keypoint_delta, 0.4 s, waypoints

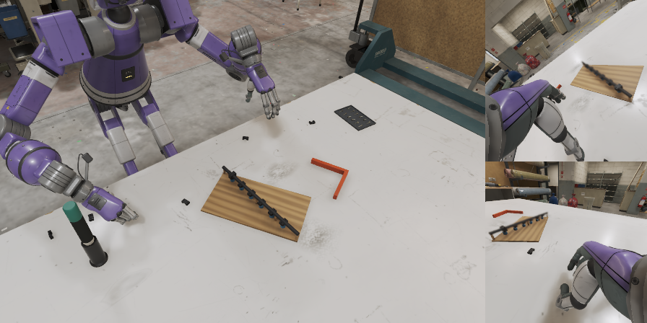R -329 802 622, 32 87 38, 76 0 -65, 19, tips 17 23 106, 17 71 107, 6 43 74, -10 40 66. L 58 648 941, 0 100 0, -61 0 80, 96, tips 15 12 123, 21 -106 124, 4 -106 125, -13 -107 122. Base. Camera 1596, 0 69 72, 100 -1 0

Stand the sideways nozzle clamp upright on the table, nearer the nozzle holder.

R360476478465524453458526434t500500500i500501500m500500500r500500500 L500500500500500500500500500 B500500500
